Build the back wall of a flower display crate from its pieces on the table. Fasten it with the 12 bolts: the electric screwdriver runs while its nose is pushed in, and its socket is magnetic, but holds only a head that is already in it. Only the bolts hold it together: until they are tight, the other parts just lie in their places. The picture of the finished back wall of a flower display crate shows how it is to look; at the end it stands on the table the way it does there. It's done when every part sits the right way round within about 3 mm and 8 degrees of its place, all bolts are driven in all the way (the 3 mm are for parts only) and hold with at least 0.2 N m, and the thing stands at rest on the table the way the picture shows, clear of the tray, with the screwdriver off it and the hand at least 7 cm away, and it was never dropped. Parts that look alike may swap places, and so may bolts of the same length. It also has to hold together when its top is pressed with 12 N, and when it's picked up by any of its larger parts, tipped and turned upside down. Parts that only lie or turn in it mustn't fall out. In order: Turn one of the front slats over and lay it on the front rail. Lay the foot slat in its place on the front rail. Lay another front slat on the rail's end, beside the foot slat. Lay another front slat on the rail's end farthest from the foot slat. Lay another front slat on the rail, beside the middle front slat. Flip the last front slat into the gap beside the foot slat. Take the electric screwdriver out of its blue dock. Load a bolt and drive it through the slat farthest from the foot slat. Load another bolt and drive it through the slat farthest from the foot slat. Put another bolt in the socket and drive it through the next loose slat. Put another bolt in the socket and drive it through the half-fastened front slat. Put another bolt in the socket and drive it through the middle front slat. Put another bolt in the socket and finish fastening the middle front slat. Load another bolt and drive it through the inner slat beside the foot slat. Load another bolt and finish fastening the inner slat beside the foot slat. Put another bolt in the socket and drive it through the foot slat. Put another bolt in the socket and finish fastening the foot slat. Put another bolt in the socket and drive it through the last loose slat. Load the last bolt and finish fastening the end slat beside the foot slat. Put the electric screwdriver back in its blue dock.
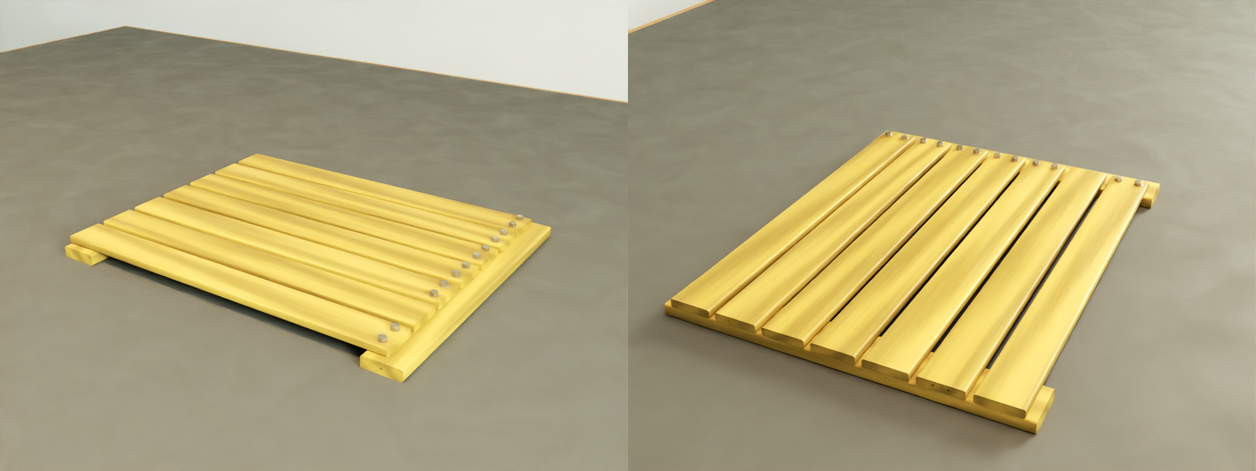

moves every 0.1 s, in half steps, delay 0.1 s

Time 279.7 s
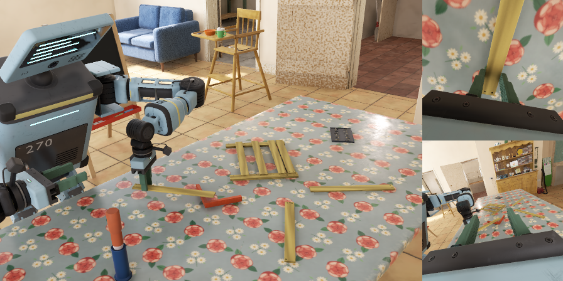C525 R416623468571502570570500429058e307638458 L439693562500600500480500402030e478628629

L578498542500448500500
L577498540500448500500
L577498540500448500500
L577498540502448499500
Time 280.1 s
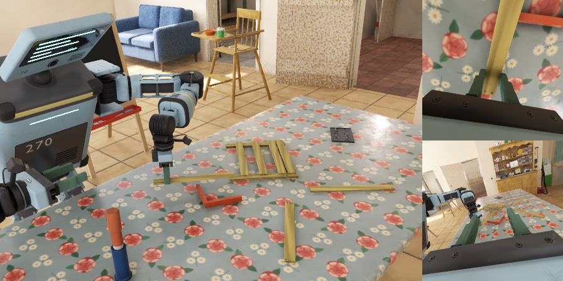C525 R416623468571502570570500429058e307638458 L458692572499600499524499403030e475627649

L579498540502448499500e487488550
L579498542500448500500
L579496542500448500500
L578498542500448500500
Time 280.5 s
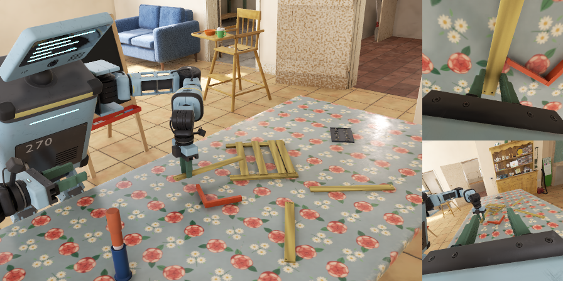C525 R416623468571502570570500429058e307638458 L476692581499600499560500420030e472626659

L578498542500448500500
L578498542500448500500
L578496542500448500500
L578496542500448500500
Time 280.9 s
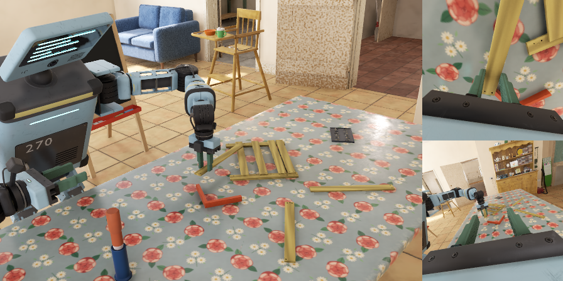C525 R416623468571502570570500429058e307638458 L493691591499600499586501450030e470625665

L579496540500450500500
L576498539500450500500
L568502536500454500500
L554510529502464499500e504496494
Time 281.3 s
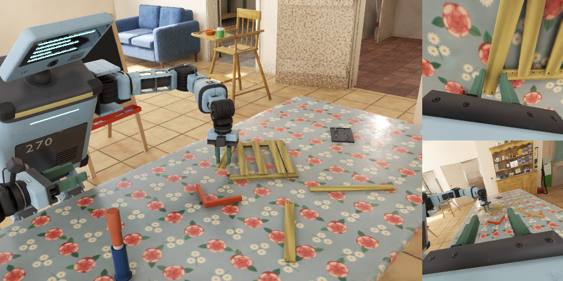C525 R417623468571502570570500429058e307638458 L510691599498600498599501486030e469626666

L537516521502476499500
L520520511500488500500
L508522503500496500500
L502518499
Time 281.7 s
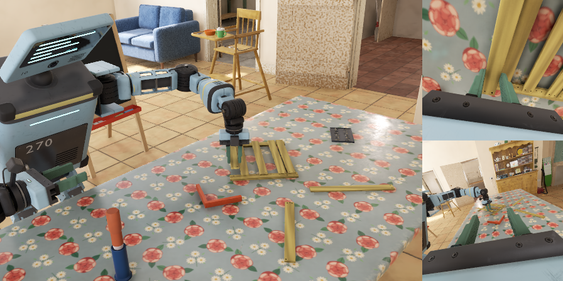C525 R416623468571502570570500429058e308638458 L517695603498600498600502501030e470626664

L500510500
hold
hold
L500500500
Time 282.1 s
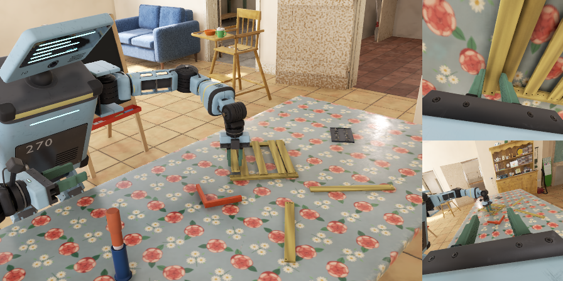C525 R416623468571502570570500429058e308638458 L517696603499600498600501501030e470626664

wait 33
L500502500
L500506500
L500508500
L500508500
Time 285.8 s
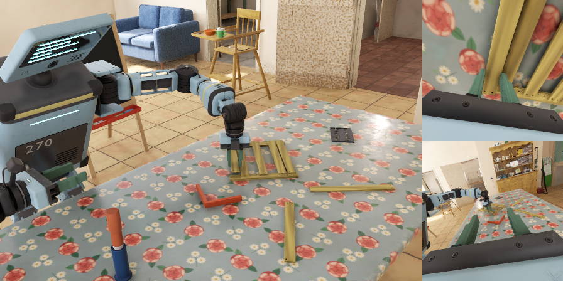C525 R416623468571502570570500429058e308638458 L517698603499600498600501501030e470627664

L500506500
hold
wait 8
L499502498
L499504498
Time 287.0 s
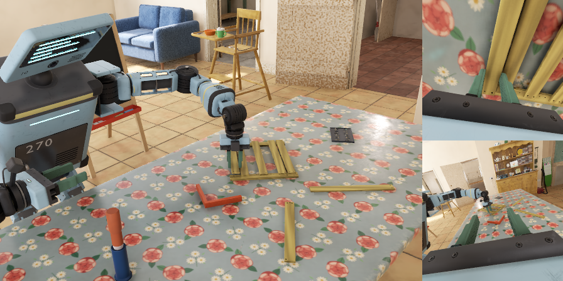C525 R416623468571502570570500429058e308638458 L517698603499600498600501501030e470627664

L500506500
L500506500
L500506500
L500506500
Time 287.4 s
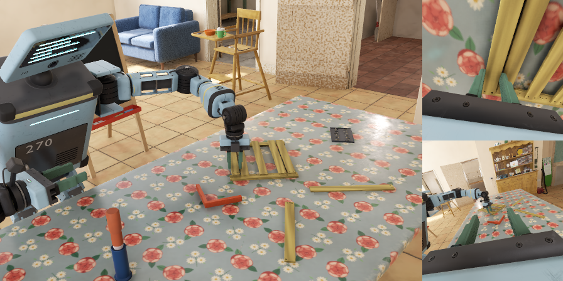C525 R416623468571502570570500429058e308638458 L517700603499600498600501501030e471627663

hold
hold
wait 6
L500500500500500500515
L500500500500500500507
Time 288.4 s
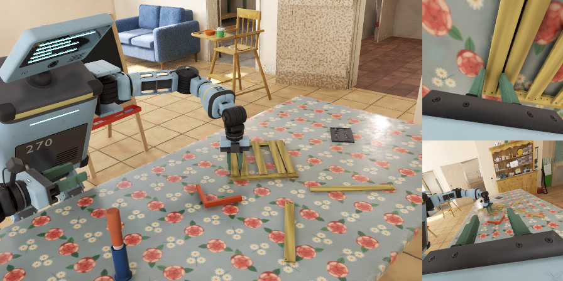C525 R416623468571502570570500429058e308638458 L517700603499600499600501502030e471627663

hold
hold
hold
L500494500
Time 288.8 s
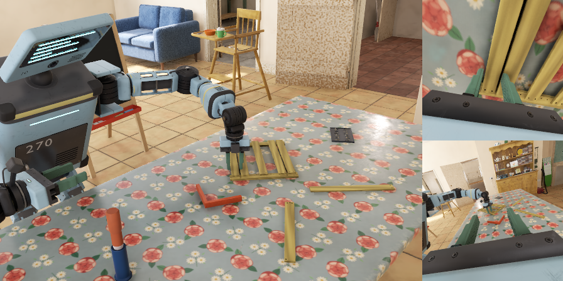C525 R416623468571502570570500429058e308638458 L517700603499600499600501502037e471627663

L500488500
L500476500
L500468500
L500464500
